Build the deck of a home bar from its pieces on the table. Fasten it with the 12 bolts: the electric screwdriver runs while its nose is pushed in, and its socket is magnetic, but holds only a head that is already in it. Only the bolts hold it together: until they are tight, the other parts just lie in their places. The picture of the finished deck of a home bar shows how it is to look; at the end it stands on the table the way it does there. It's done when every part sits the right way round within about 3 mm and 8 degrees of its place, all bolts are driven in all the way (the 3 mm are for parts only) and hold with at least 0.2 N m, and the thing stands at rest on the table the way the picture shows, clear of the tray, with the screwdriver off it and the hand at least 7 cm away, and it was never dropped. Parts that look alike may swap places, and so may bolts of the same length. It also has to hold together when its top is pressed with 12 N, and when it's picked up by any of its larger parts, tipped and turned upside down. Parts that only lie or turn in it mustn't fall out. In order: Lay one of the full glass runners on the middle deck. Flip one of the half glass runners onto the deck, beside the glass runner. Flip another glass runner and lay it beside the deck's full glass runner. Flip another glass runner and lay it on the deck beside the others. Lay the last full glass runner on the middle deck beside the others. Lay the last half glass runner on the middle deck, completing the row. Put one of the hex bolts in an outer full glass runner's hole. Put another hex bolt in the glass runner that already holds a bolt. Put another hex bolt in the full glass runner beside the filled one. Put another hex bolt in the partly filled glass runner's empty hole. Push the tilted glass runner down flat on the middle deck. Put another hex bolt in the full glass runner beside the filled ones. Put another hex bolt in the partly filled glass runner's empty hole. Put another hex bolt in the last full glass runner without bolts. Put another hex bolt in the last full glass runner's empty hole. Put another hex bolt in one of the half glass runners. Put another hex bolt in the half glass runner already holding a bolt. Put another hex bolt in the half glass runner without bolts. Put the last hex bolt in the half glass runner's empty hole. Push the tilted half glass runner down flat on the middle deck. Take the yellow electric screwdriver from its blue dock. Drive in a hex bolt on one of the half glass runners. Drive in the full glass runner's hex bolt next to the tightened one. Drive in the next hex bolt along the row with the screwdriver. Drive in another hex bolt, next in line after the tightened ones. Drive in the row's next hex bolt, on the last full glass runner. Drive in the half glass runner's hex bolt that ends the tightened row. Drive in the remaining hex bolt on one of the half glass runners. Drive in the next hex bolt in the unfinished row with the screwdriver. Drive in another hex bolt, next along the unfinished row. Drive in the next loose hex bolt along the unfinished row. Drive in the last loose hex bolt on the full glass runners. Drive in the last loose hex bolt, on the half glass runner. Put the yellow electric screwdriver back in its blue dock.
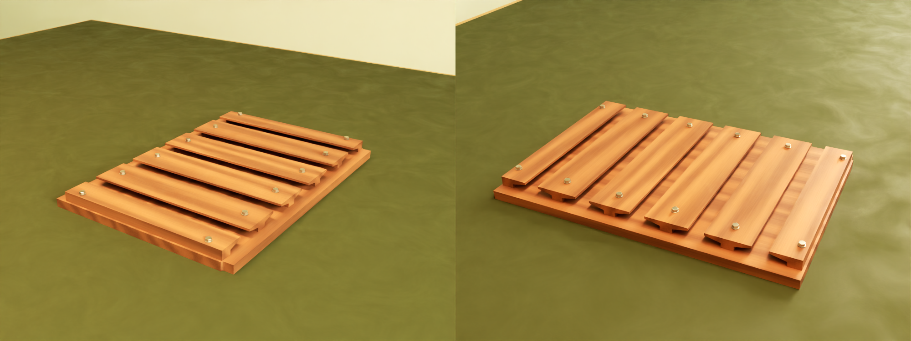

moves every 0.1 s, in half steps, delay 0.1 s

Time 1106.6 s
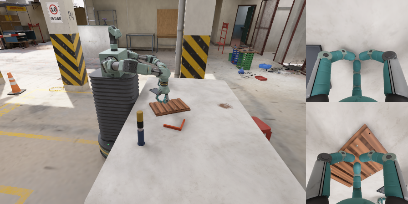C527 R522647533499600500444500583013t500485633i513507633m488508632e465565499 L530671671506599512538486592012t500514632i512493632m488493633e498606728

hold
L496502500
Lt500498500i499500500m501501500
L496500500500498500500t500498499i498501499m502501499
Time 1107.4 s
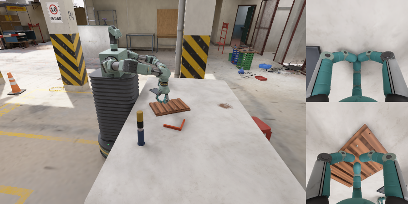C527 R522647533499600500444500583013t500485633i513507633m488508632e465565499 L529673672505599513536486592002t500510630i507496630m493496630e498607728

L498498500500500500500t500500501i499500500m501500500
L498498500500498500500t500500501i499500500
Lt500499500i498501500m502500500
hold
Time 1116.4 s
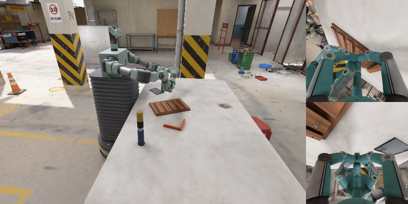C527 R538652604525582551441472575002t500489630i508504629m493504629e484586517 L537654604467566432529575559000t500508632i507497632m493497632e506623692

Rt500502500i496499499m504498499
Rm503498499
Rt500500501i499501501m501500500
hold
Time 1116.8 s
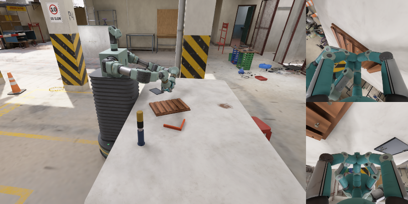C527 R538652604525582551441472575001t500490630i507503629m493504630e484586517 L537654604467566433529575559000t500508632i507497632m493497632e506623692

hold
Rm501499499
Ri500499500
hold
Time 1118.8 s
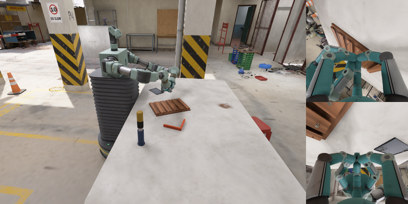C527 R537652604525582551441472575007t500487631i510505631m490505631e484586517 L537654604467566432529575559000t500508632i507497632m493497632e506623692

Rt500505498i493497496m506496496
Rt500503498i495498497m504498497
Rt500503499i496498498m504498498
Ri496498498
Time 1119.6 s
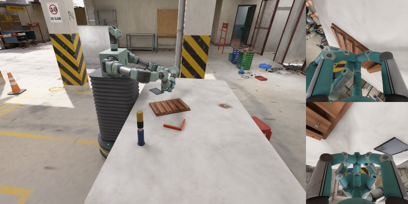C527 R537651604525582551441472575001t500491631i507504630m493504631e484586517 L537654604467566433529575559000t500508632i507497632m493497632e506623692

hold
hold
Rm503499498
hold
Ri497499498
hold
hold
hold
Rt500501500
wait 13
Ri496499497
hold
Lt500499499i498501499m502500499
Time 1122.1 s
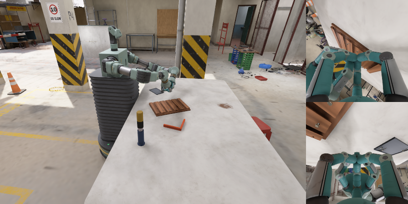C527 R537651604525582551441472575001t500490631i507504631m493504631e484586517 L537654604467566433529575559000t500508632i507497632m493497632e506623692

Lt500501500i501500500m499500500
Lt500502500i502499500m498499500
Rm503498498 Lt500502500i502498500
Rm503498499 Lm498499500
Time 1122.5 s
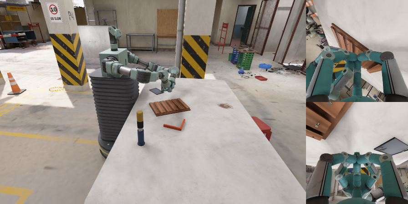C527 R537651604525582551441472575001t500490631i507504631m493504631e484586517 L537654604467566432529575559003t500510632i508496632m492497632e506623692

Li501499500
hold
L498498502t500501500i501499500m499499500
L500502502t500502500i503498500m498499500
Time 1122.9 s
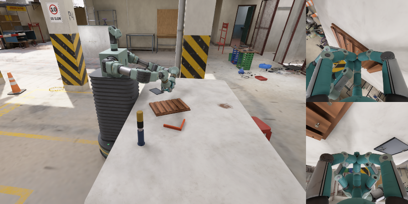C527 R537651604525582551441472575001t500490632i507504631m493504631e484586517 L537654604467566433529575559005t500511632i510496632m490496632e506623692

R496496500 L502504504
R496494498 L502506506
R496490496t500502499i496498497 L502506506t500501500m499498500
R494486494m502499499 L504502512
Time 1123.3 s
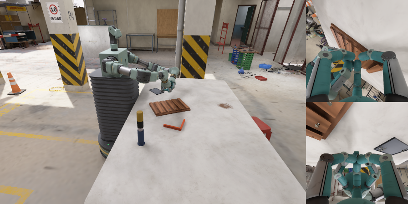C527 R537651603525582551441472575001t500490632i507504631m493504631e484586517 L538655605467566432529575559010t500513632i512494632m489495632e505623692

R494482492 L507496520i499500500
R492482492 L509488526
R492484492 L511480530m500500501
R490488490498500502500 L505484528502506496500
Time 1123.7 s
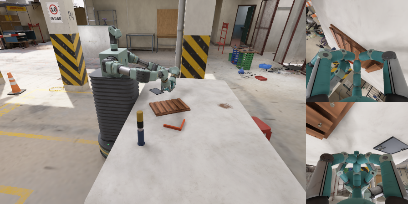C527 R536649602525582551441472575001t500490632i507504631m493504631e483585515 L540655608467566432529575559011t500513632i512494632m488494632e506622694

R486492487496500504500 L495490526506514490500i500499501
R483494481492500506500e498480496 L481498525515532477500
R477496475488500506500 L467502533523548465500
R471498469484500507500 L452508542532568449500
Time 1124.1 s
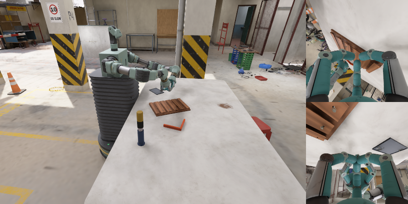C527 R535648600524584549441472576001t500490632i507504631m493504631e482583514 L539654612466571438539570559011t500513632i512493633m488494633e507620695

R465500463480500509500 L440512552538582439500m500499500
R458502456476500511500i496497497 L432514557545594432500
R452502450473500513500m502500499 L428514561547598430500
R446504444469500515500 L430516557545592434500
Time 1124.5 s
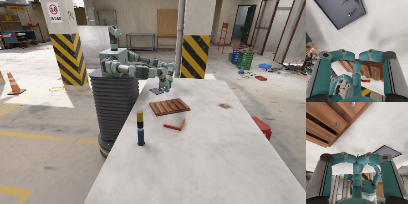C527 R530649594520589540442478579001t500490632i507504631m493504631e481578513 L530657620472590468579541545012t500513632i512493633m488493633e510610698

R442506440465500517500 L436522552540582441500
R440510440463500519500 L450528540532564455500
R442514442463500519500 L463534531523546467500
R444518444467500517500e504466512 L477538517513528480500
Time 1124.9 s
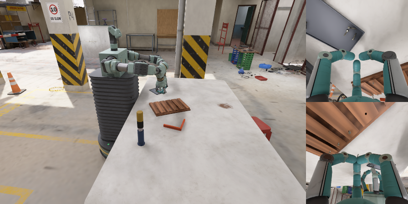C527 R521650584512596524444486582001t500490632i506504631m493504631e480573513 L522661628494600495599507512012t500513632i512493633m488493633e512601700

R450522448469500515500 L488538510
R456524452473500513500 L494534504
R461526461476500511500 L498526502
R469526469482500509500 L498514500
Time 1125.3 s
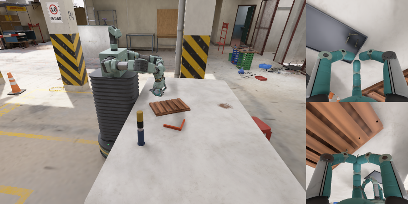C527 R513655575504600507445496583001t500490632i506504631m493504631e480567514 L520667630500600499600500503012t500513632i512493633m488493633e512602699

R475526475486500507500
R481524483490500506500m501499500
R486524489492500504500
R490520496 L498498500
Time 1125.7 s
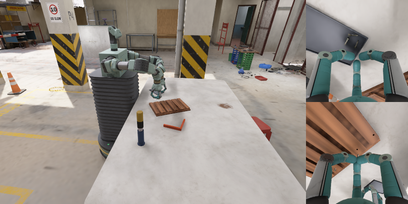C527 R510658572500600501445499583001t500490632i506504631m493504631e481568515 L520668629500600499600500503012t500513632i512493633m488493633e512603699

R494516498
R496510500
hold
hold
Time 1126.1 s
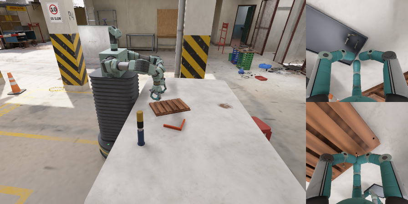C527 R509661571499600500445500583001t500490632i506504631m493504631e482569516 L520668629500600499600500503012t500513632i512493633m488493633e512603699

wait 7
R500496500502500494500
R500496502505500486500
R500496502507500476500
R498496502509500468500i497497496
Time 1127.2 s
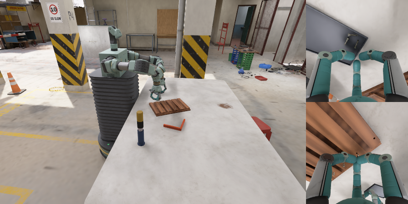C527 R510661571502600500445501583001t500490632i506504631m493504631e481570515 L520668629500600499600500503012t500513632i512493633m488493633e512603699

R498496502509500466500
R498494502509500470500m500499500
hold
hold
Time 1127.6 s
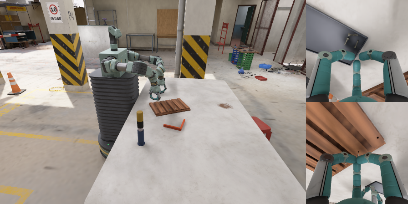C527 R510661572518598505445506584001t500490632i506504631m493504631e478572510 L520668629500600499600500503012t500513632i512493633m488493633e512603699

Rt500503499m501499500
R500498502500500498500
Ri496496497
hold
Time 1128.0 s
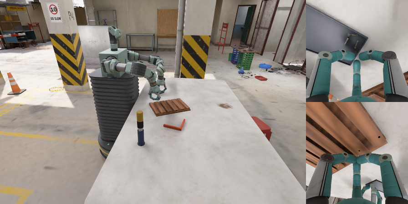C527 R510661572522597506445507584001t500491632i507504631m493504632e477572509 L520668629500600499600500503012t500513632i512493633m488493633e512603699

hold
Ri496497496m502499499
hold
hold
hold
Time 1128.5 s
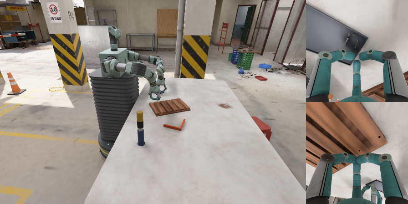C527 R510661572522597506445507584000t500491632i507503631m493504632e477572509 L520668629500600499600500503012t500513632i512493633m488493633e512603699

R498498500
R496506500
R494514498
R494516498
R496512500
R498506500
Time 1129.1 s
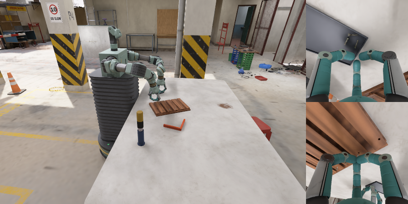C527 R510663571522597506445507584000t500491632i507503631m493504632e477574509 L520668629500600499600500503012t500513632i512493633m488493633e512603699

hold
hold
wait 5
R498502502
R498504502
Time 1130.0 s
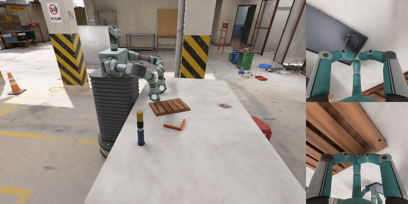C527 R510664571522597506445507584000t500491632i507503631m493504632e477574508 L520668629500600499600500503012t500513632i512493633m488493633e512603699

R498506502
hold
Ri495498496
hold
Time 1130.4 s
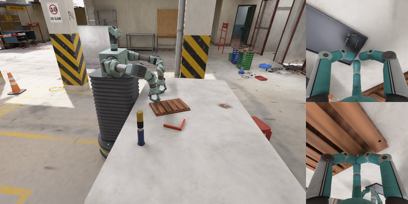C527 R510665571522597506446507584000t500491632i507503631m493504632e477575509 L520668629500600499600500503012t500513632i512493633m488493633e512603699

Rm502500499
hold
hold
Ri498499499m503498498
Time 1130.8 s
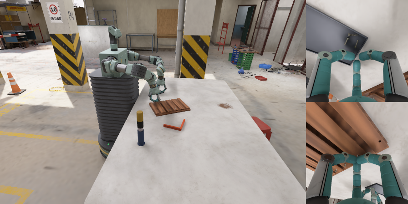C527 R510665571522597506446507584000t500491632i506503631m493504632e477575509 L520668629500600499600500503012t500513632i512493633m488493633e512603699

Rt500499500i501500500m500499500
Ri502501500m499500500
Ri502501500
Rt500499500i502501500m498501500
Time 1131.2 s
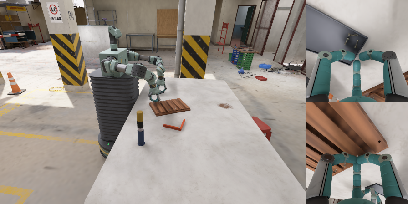C527 R510665572522597506445507584000t500491632i506504631m493504632e477575509 L520668629500600499600500503012t500513632i512493633m488493633e512603699

Rt500498501i502501501
Rt500495500i505503501m495503500
Rt500495500
Rt500497500i504502501m496502501
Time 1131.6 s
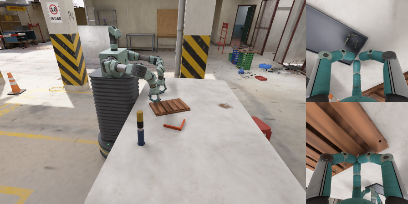C527 R510665572522597506445507584006t500489632i509505631m491505632e477575509 L520668629500600499600500503012t500513632i512493633m488493633e512603699

hold
hold
hold
hold
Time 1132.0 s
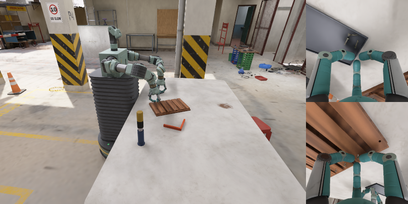C527 R510665572522597506445507584013t500485632i513507632m487507633e477575509 L520668629500600499600500503012t500513632i512493633m488493633e512603699

hold
hold
hold
hold
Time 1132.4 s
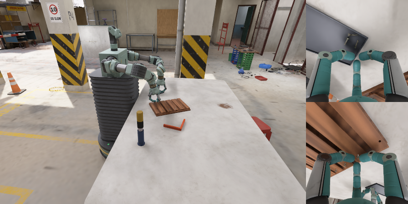C527 R510665572522597506445507584013t500485632i513507632m487507633e477575509 L520668629500600499600500503012t500513632i512493633m488493633e512603699

hold
hold
hold
hold
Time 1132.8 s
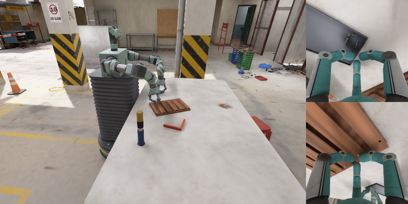C527 R510665572522597506445507584013t500485632i513507632m487507633e477575509 L520668629500600499600500503012t500513632i512493633m488493633e512603699

hold
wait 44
R500490502e502490504 L500498508500500498500
R500480502 L501498516500500494500
R504460504504500498500 L505500526500500492500
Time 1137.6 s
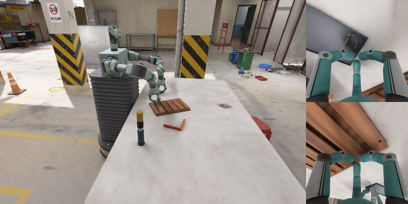C527 R510664571522597506445507584013t500485632i513507632m487507633e477575509 L520668630500600499600500503012t500513632i512493633m488493633e512603699

R508442508508500498500 L507500530500500490500
R519422517516498497500 L505506526
R529408525524496497500e475464481 L503512518
R541396532532496497500 L502514510
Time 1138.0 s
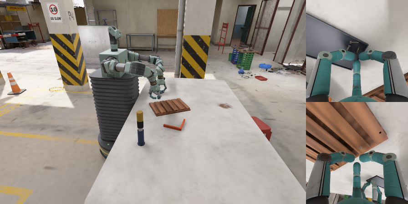C527 R512656573523597511445504584013t500485632i513507632m487507633e475571507 L522669634504600500600496503012t500513632i512493633m488493633e511603703

R551392534538496497500 L500514504
R557390536542496496500 L498510502
R559394536544494496500 L500508502t500499501i498501500m501501500
R553400536542494494500 L500504500498498500500t500499499i498502498m502502498
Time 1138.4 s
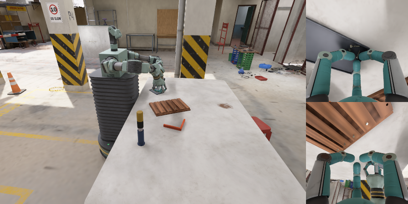C527 R520640579524592530444489582013t500485632i513507632m487507633e471567504 L522671634505600500600495503012t500513632i512493633m488493633e510604704

R547410532538496495500 Lt500497498i496503497m504503497
R535426525530496495500 Lt500497499i495503497m505503497
R527444519522498497500 L498498502500500500500t500497499i496502498
R516464513514498499500 Lm503502499
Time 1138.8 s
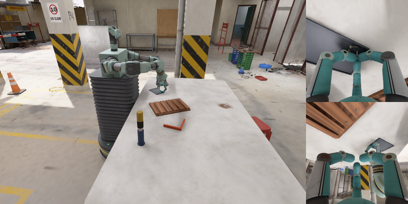C527 R527627584525584547441475577013t500485632i513507632m487507633e468568502 L522672634505600499600495504003t500511631i508495630m492496630e510605704

R508480508 L498496502500498500500t500497499i497502499
R502490504 L498498502m502501499
L498498502500500500500i497502498
L494498502t500497499i497503498m503502499
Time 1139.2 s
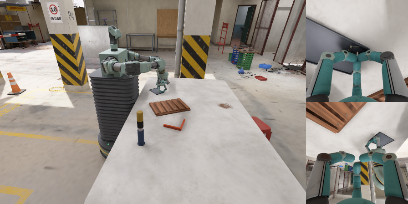C527 R529624585525582551440471575013t500485632i513507632m487507633e468568502 L522672634505600499600495504002t500510631i507495631m493496630e510605704

L488498500500504500500
L482500499
L480502499502502504500t500497498
L480502501502500506500i496502497
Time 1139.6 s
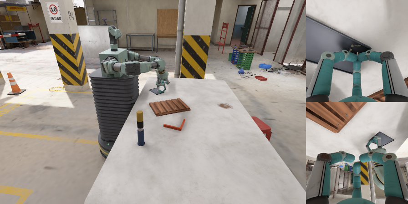C527 R529624585525582551440471575013t500485632i513507632m487507633e468568502 L521672634505600499600495503001t500510632i507496631m493496631e510605704

L484504501502500508500
L488504502500500508500
L492504500500500506500
L494500500
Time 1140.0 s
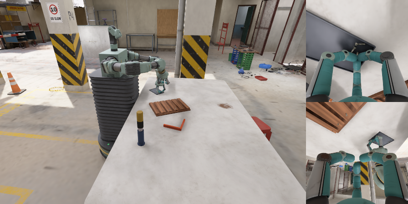C527 R529624585525582551440471575013t500485632i513507632m487507633e468568502 L519672634501600500600499503001t500510632i507496631m493496630e510605704

L496494500
L496488500
L498480500
L498480500
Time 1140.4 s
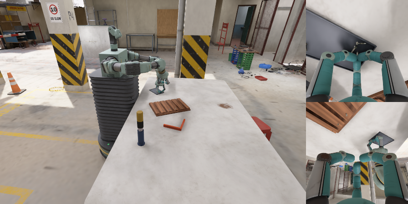C527 R529624585525582551441471575013t500485632i513507632m487507633e468568502 L518671634500600500600500503001t500510632i507496631m493496631e510605704

hold
hold
hold
hold
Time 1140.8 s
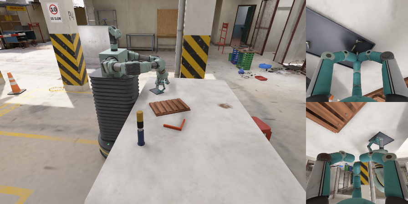C527 R529624585525582551440471575013t500485632i513507632m487507633e468568502 L518669634500600500600500503001t500510632i507496631m493496631e510604704

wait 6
Li497503497
hold
hold
Lt500496497
hold
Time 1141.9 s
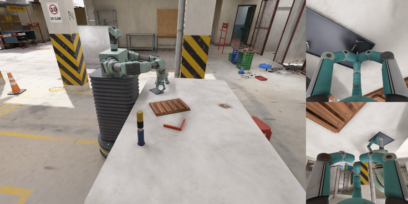C527 R529624585525582551441471575013t500485632i513507632m487507633e468568502 L518669634500600500600500503001t500510632i507496631m493496631e510604704

hold
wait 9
Li497502498
Lm502502499
hold
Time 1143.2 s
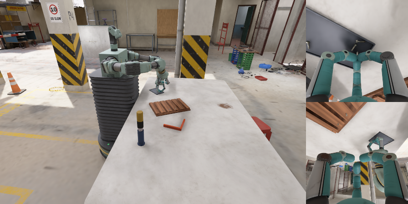C527 R529624585525582551441471575013t500485632i513507632m487507633e468568502 L518670634500600500600500503001t500510632i507496631m493496631e510604704

hold
hold
hold
Li496502497
hold
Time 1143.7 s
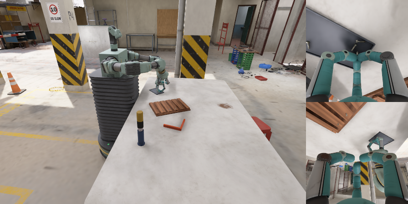C527 R529624585525582551441471575013t500485632i513507632m487507633e468568502 L518670634500600500600500503001t500509632i508496632m493496631e510604704

hold
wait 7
L504494502
L512488504500498500500
L532484509500494500500
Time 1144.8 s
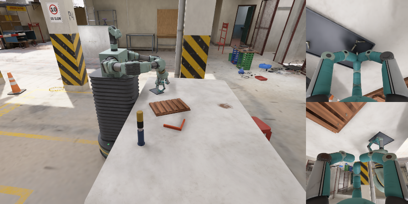C527 R529624585525582551441471575013t500485632i513507632m487507633e468568502 L518669634500600500600500503001t500509632i507496632m493496631e510604704

L549482516500488500500
L575484523500480500500
L595486530500472500500
L603492532500470498500m503502498
